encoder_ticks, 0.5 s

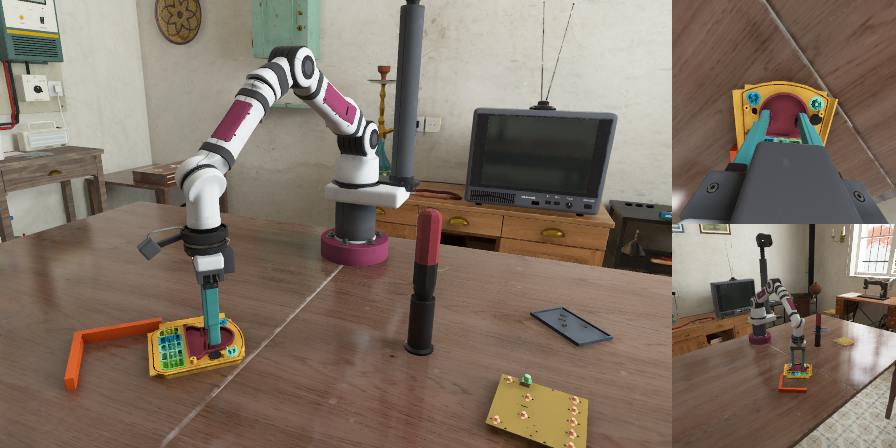R joints 9 55 77 -15 56 -158, 488 -74 31, 0 0 -100, 71 70 0, 42. Camera 1018 343 416, -89 -34 -30, -37 93 2
2147,2673,2920,1881,2684,246,42

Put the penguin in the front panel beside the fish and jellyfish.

2148,2674,2926,1885,2674,248,57
